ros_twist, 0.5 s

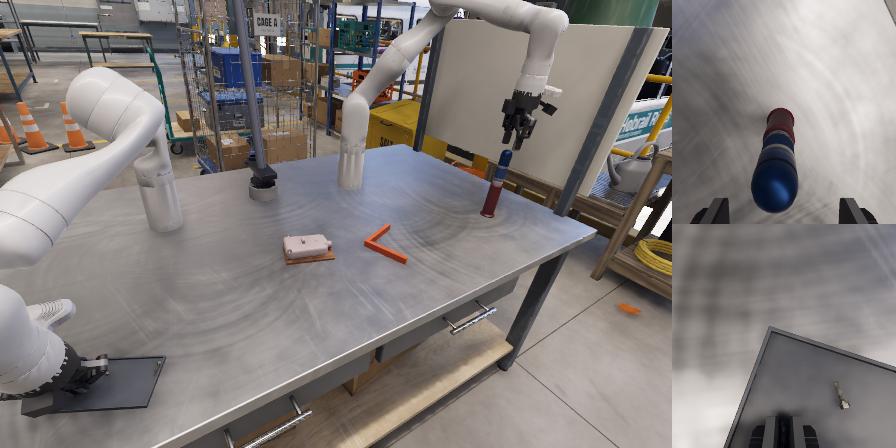R 566 -538 30, -41 5 -91, 13 99 0, 6. L 472 635 264, 0 0 -100, 87 -50 0, 63. Camera 1053 -381 554, -71 47 -52, 52 85 6

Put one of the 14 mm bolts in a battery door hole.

right_twist: {linear: {x: -0.001, y: -0.001, z: 0.010}, angular: {x: 0.00, y: 0.00, z: 0.04}}
right_gripper: {position: 0.000}
left_twist: {linear: {x: 0.000, y: 0.000, z: 0.000}, angular: {x: 0.00, y: 0.00, z: 0.00}}
left_gripper: {position: 0.063}
